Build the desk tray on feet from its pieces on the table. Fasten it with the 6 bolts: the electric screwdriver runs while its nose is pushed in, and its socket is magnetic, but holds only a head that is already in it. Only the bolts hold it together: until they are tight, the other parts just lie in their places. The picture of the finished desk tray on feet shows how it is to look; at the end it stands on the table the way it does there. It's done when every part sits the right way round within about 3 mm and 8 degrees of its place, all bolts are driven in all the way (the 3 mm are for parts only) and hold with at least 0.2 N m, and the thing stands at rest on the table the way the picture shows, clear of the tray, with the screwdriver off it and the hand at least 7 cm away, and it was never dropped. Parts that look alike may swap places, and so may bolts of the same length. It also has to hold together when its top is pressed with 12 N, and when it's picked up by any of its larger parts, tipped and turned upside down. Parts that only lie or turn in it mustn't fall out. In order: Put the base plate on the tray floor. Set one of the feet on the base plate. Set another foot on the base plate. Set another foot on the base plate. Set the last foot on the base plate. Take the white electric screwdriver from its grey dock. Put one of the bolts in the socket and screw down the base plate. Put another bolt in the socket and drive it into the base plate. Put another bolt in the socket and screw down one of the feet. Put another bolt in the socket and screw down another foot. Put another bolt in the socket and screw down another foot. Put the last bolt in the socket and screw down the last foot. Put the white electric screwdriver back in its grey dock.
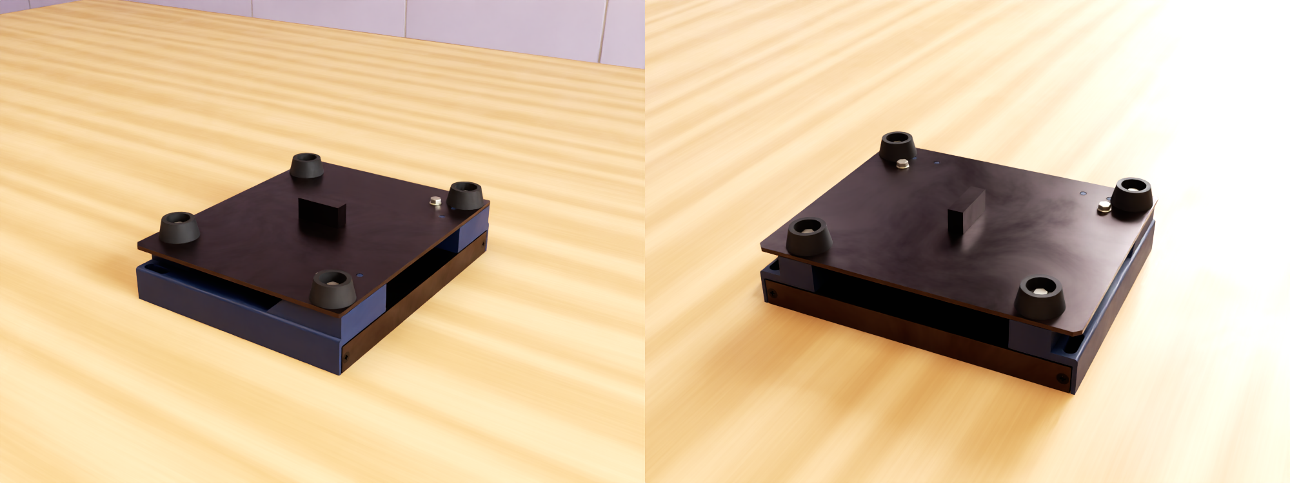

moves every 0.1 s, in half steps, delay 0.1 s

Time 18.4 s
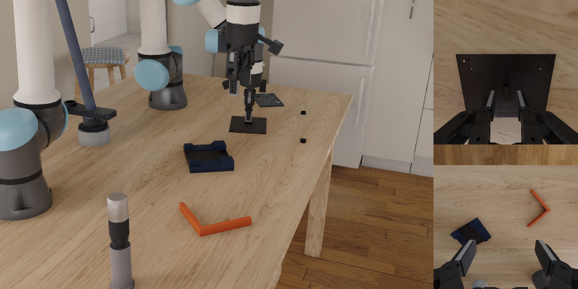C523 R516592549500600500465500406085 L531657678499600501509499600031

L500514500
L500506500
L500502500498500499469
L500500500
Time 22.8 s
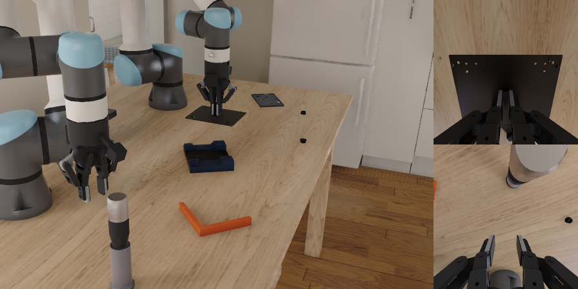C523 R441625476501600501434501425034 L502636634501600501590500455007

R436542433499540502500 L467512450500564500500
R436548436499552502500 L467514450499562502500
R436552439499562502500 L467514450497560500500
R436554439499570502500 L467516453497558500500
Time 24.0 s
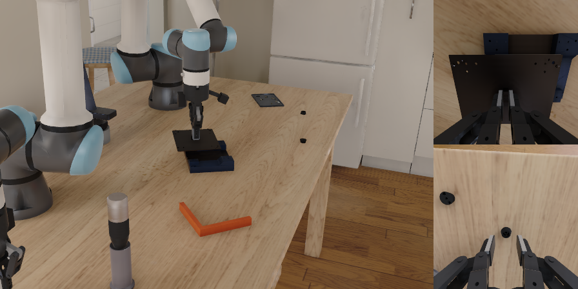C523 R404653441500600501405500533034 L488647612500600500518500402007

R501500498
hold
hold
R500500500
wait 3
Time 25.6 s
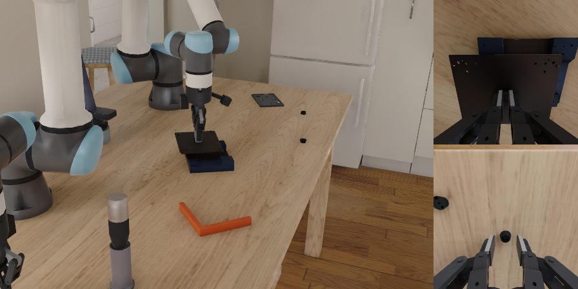C523 R404656441500600500406500535034 L491648610500600501518500402007

R502520507 L524506476497500500500
R500516503 L523504477
R500510500 L520504480
L516504485
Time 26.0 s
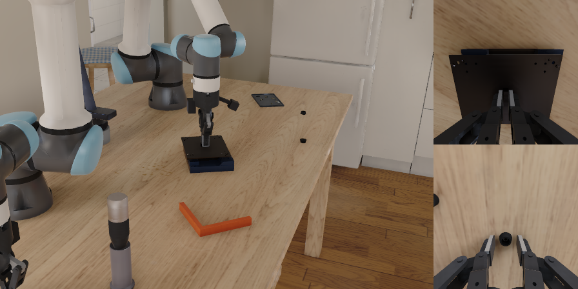C523 R405660443500600500406500535034 L496650605500600500518500402007

L509506492
L503504497
L500502500
L500502500
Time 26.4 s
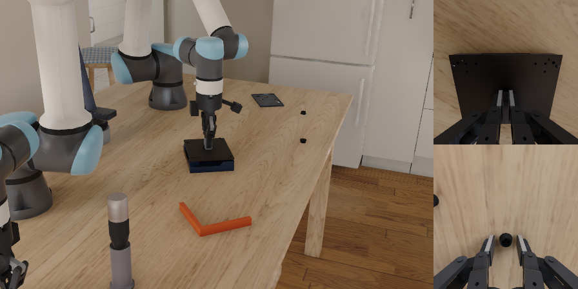C523 R405660442500600500406500535034 L497651603500600499518499402007

L500502500
R500500500500500500466
hold
hold
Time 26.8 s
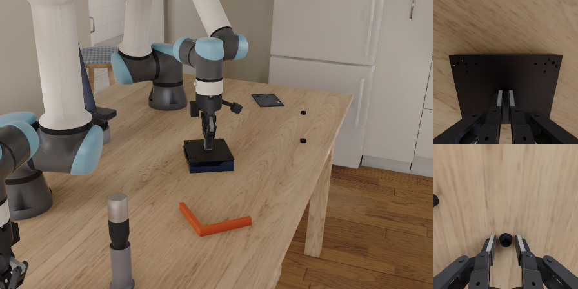C523 R405660442500600500406500535019 L497651603500600499518499402007

hold
hold
hold
hold
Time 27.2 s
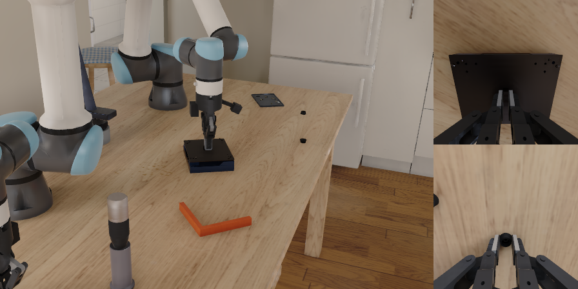C523 R405660442500600500406500535019 L497651603500600499518499402007

hold
hold
hold
hold
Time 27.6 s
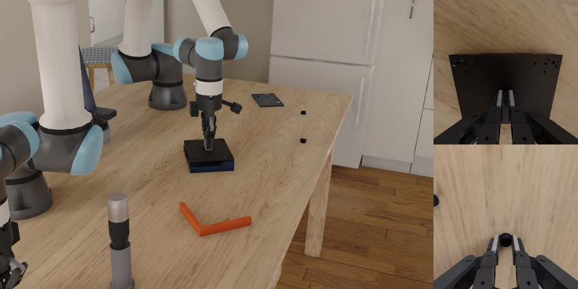C523 R405660442500600500406500535019 L497651603500600499518499402007

hold
L500500500
L500504500
L500506500
L500506500
L500506500
L500504500
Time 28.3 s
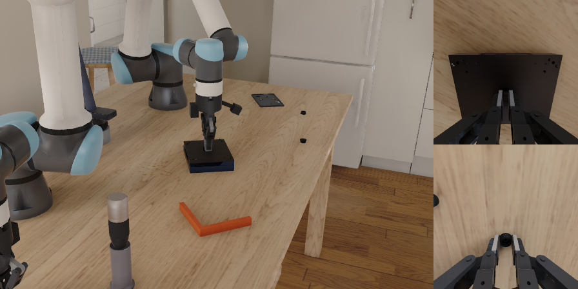C523 R405660442500600500406500535019 L497652603500600499518499402007

L500506500
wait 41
L499506502500500500519
hold
L500506500
hold
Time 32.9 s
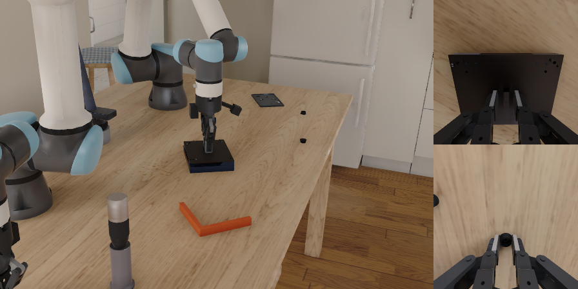C523 R405660442500600500406500535019 L497653603500600499518499402027

hold
R502496501 L500498500
R502488501 L500490500
R505476507501498498500 L500478500
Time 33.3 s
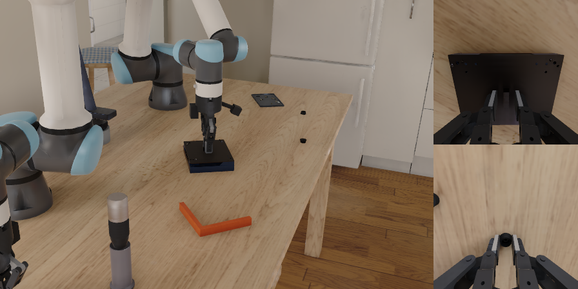C523 R405660443500600500406500535019 L497653603500600499518499402026

R511468518505496497500 L501466498500500500540
R521464534509494492500 L501456496496494502540
R532462552515490486500 L498452490490486502540
R543466567519488485500 L495458485483474504514
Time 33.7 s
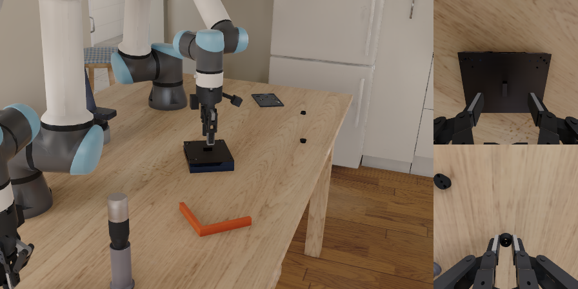C523 R409653448504600504405502531019 L497645603500600497521497402067

R551470579523488483500 L494462479476464506500
R551474584527488481500 L494466473471458509500
R551476587529488483500 L494466471467454511500
R552476586529488485500 L492468469466454515500
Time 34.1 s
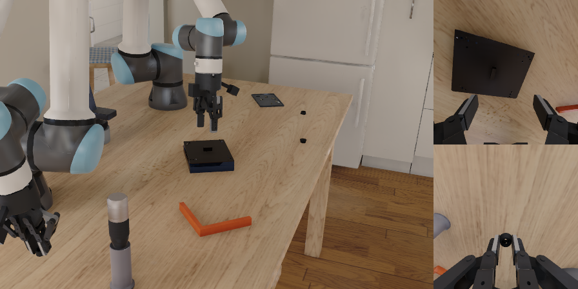C523 R419646466515597521403510523019 L496636597499597478549481415081

R554474587529488485500 L492466467466456518500
R552474586529490485500 L494468468467460519500
R554474584530490487500 L492470469465462522500
R552474586532490488500 L491470471465464525500
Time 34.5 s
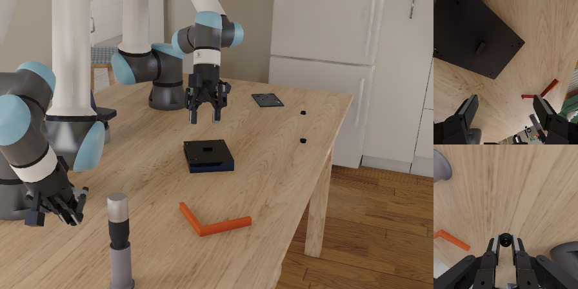C523 R431641485521589541403515518019 L494629590498588453576471442081

R551476587530492489500 L492468469466466526500
R551476587531494492500 L494466468468470528500
R554474587532494494500 L492468467468472530500
R554472587532494494500 L494468468470476532500
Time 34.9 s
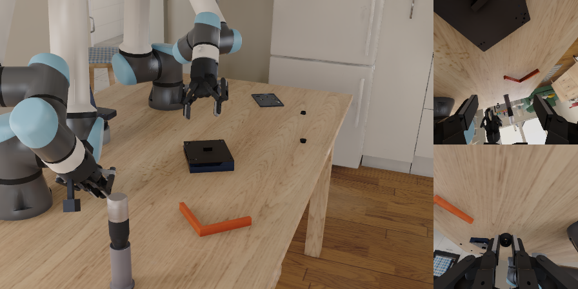C523 R442636504523576561403517516018 L492621583496574432593478471081

R552472586531494495500 L492470472471480530500
R552472586530496497500 L493476475473484527500
R550474586530496499500 L494482479480488523500
R550474586531496501500 L496488486487494515500
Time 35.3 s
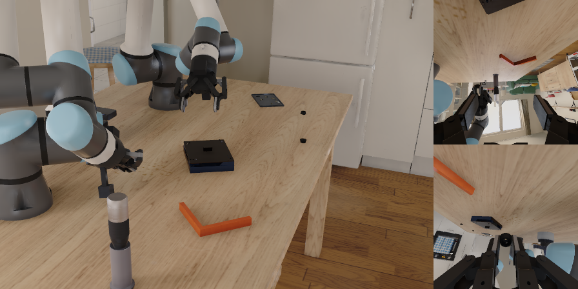C523 R454630523521561576402516514018 L491615578494558419599494488081

R551472587530498502500 L498492493491498508500
R551474584530498505500
R551478584532498506500 L500500500499500502500
R554480581536500510500
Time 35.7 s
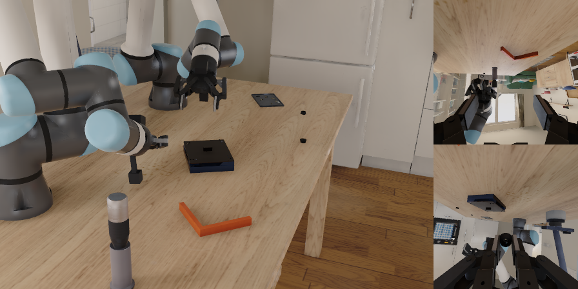C523 R464624542516544588401509514018 L490614576493553416600499491081

R559482578539500516500 L500500500
R563486577541500523500
R565488575542502528500
R561490570539502529500
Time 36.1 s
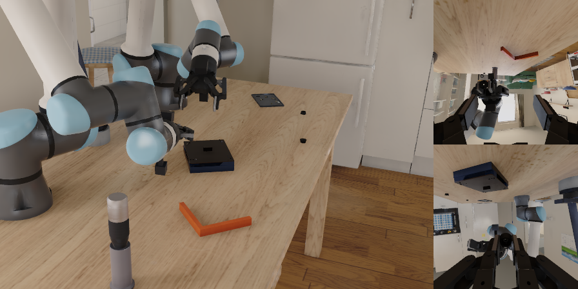C523 R477620559510520597401491512018 L490614576492553416600499491081

R555492559532502528500
R543494545523502525500
R529496531515502519500
R517500517509502511500
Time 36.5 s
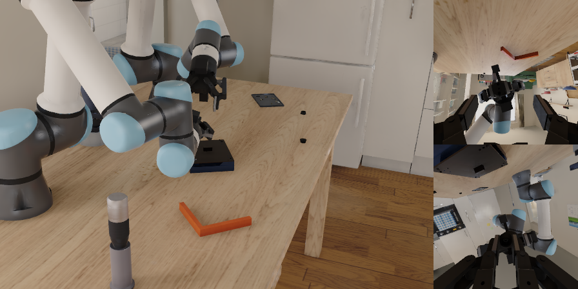C523 R488618571508503600405469509019 L490614576492553416600499491081

hold
hold
hold
R500500500
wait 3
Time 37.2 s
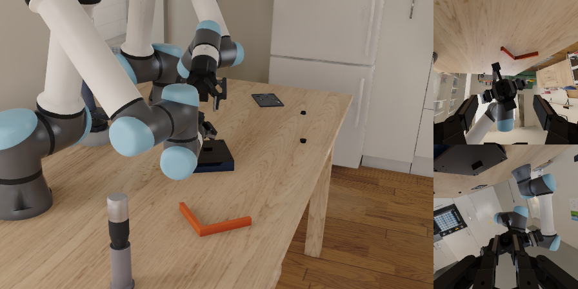C523 R489618572509500600406466509019 L490614576492553416600499491081

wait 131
R501500496 L504502501500498503500
R499498489 L512506508503494508500
R497500479500498500500 L525510520510486516460
R498502469497494500500 L540516533513478527460
R502506470494488500500 L552524540517472536460
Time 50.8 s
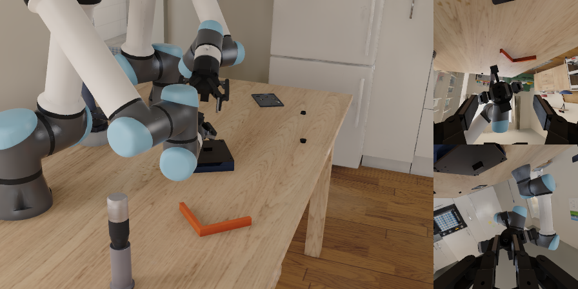C523 R489618570509500600406466508019 L493615578493555417600506496074

R505510486490478499500 L561530548521466543500
R506514508484466500500 L569532552523462547500
R509518532476456500500 L570532553522458548500
R514522547467450498500 L570530553522458548500
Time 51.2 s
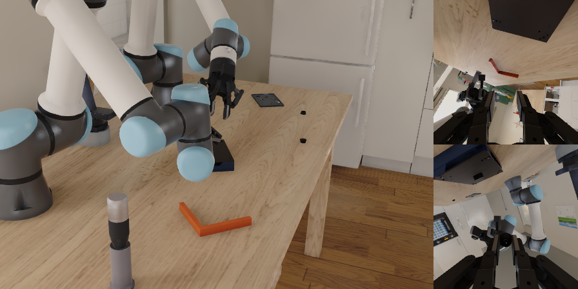C523 R490620567492508599406466495019 L506621589494565424590536523034

R515524556463450497500 L569532552522458548500
R515526559459454496500 L566532552520456547500
R517526560455460490500 L566534555520456547500
R518524558454462486500 L569532555520456547500
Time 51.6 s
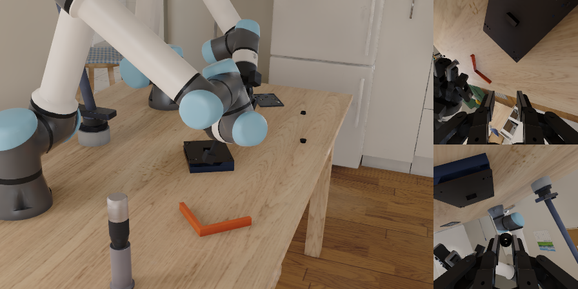C523 R493625578457534584412463470019 L521629600492573432559558556034

R518522558454466483500 L571530552520454547500
R518522558452472479500 L570528553519454546500
R518524558451476473500 L569528555517454547500
R519524557454480470500 L570526553517454547500
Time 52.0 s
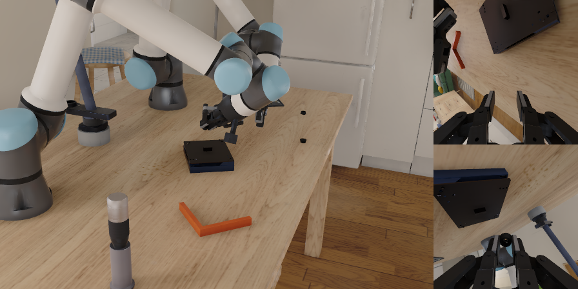C523 R497631591445564553417460461018 L537635613487578439512562577034

R521524555458484466500 L569528552519454546500
R521526555460488460500 L570528553519454546500
R525526554464492456500 L569530555517454547500
R525528554469496454500 L569532558517454547500
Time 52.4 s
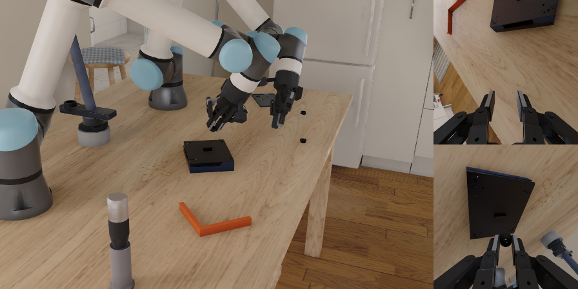C523 R502636603459589521413468462018 L552641624479580443463548580034

R520528550476500455500 L566530555517456547500
R517528544483502459500 L562528551514458544500
R511528536489502467500 L558526546514462539500
R507526522496500478500 L545520534512470532500
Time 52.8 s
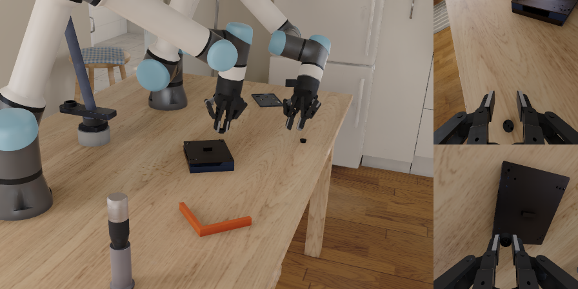C523 R508642615489599502407490465018 L566648637470577444425518564034

R502522510498500487500 L530512524507480522500
R500516500 L515506513504488511500
hold
L503500500
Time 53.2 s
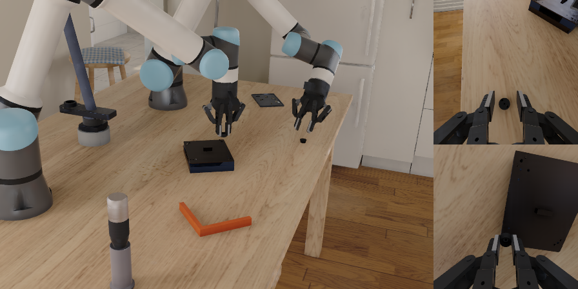C523 R509647618500600499406500466018 L573651642466575443414500551034

hold
L500500500
hold
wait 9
R498506509 L500508500
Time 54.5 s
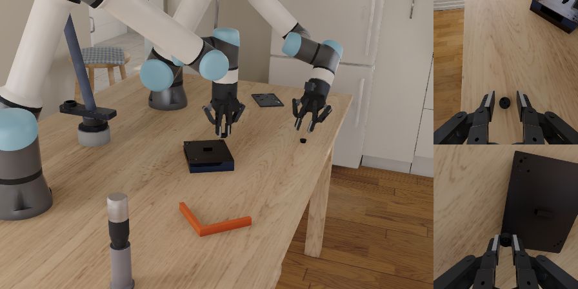C523 R508647618500600499406500466018 L574651642466575443414500551034

R493516523501500498500 L502520501502500501500
R490522526 L503526500
R494518516 L503524500
R498512506 L502522501
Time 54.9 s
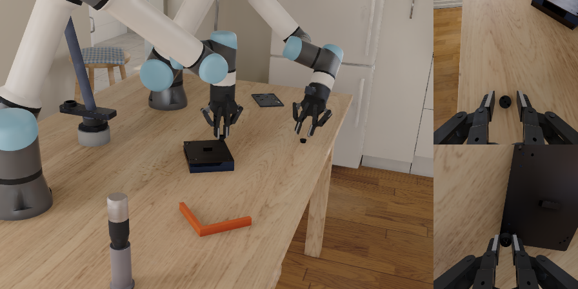C523 R507650622500600500406500466018 L574655642466575443414499551034

L500520500
L500514500
L500506500500500500466
hold
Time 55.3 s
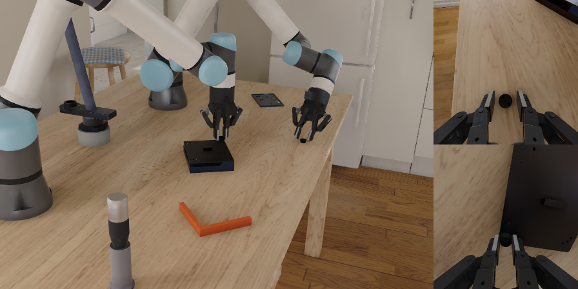C523 R507651622501600500406500466018 L574659642466575443414499551034

hold
hold
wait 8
R500502500
R500506500
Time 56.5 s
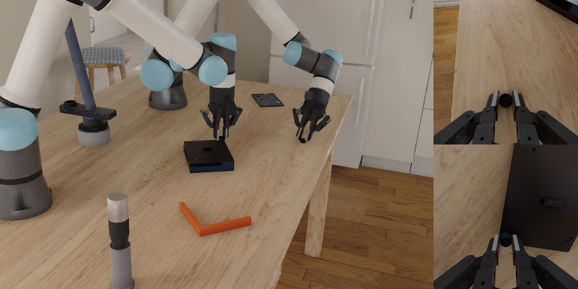C523 R507651622501600500406500466018 L574659642466575443414499551020

R500508500
R500508500
R500508500
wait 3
R498508499
R498506499
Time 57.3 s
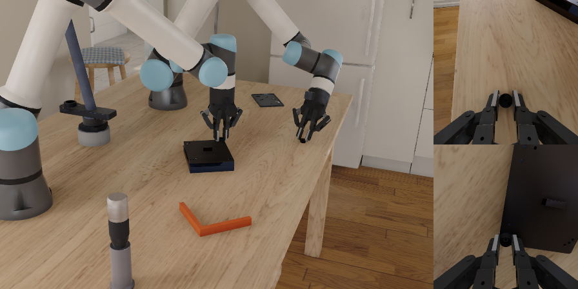C523 R507652622500600500406500466018 L574659642466575443414499551020

hold
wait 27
R497506500500500500516
hold
R500504500
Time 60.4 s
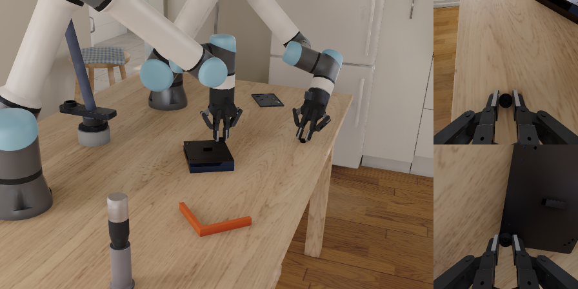C523 R507653622501600500406501466033 L574659642466575443414499551020

R500496500 L500494500
R500488500 L498486499
R500476500 L494476498500496506500
R498466499503498497500 L488466495501490517500
